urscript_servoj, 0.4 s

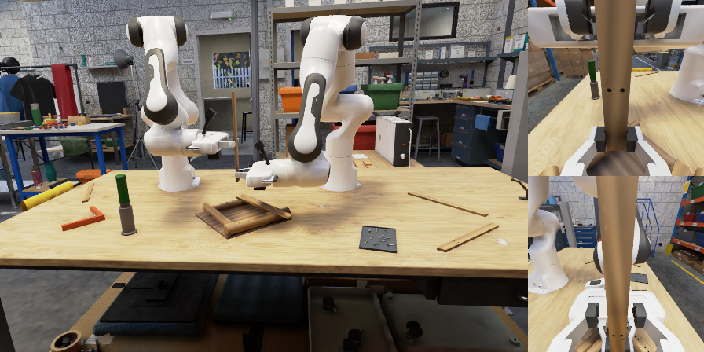R joints -9 5 32 148 109 77 26, 428 -15 262, 0 100 -1, 100 0 0, 37. L joints 10 24 12 141 110 80 12, 431 2 161, 0 -100 1, -100 0 -1, 20. Camera 1460 198 436, -96 -11 -26, -10 99 -4
servoj([-0.1651, 0.0821, 0.5664, 2.5784, 1.9076, 1.3453, 0.4462]) # right
rq_move(136) # right
servoj([0.1828, 0.4102, 0.2176, 2.4689, 1.9239, 1.3994, 0.2083]) # left
rq_move(190) # left

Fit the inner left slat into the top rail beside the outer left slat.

servoj([-0.1742, 0.0727, 0.5575, 2.5852, 1.8926, 1.3569, 0.4541]) # right
rq_move(126) # right
rq_move(255) # left
